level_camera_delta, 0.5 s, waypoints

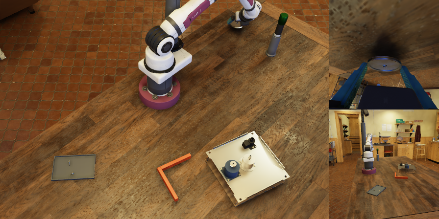R 372 1083 1371, -4 77 64, -100 2 -8, 71. Camera 1880, 1 79 61, 100 -2 0

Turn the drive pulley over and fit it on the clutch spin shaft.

R476491396437495488490
